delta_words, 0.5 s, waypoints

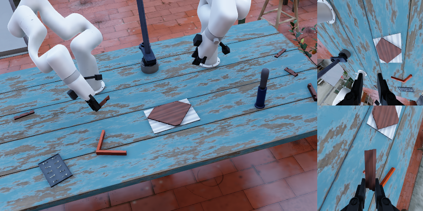R -353 959 1097, 43 89 -13, 59 -39 -71, 18. L 104 815 1202, -39 87 29, -1 31 -95, 31. Camera 1113, -5 67 74, 100 7 0

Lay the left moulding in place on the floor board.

R right 144 up 41 away 8 tipnear 10 ccw 30 tipright 10 close 18 L left 35 down 1 near 10 tipaway 12 ccw 31 tipleft 4
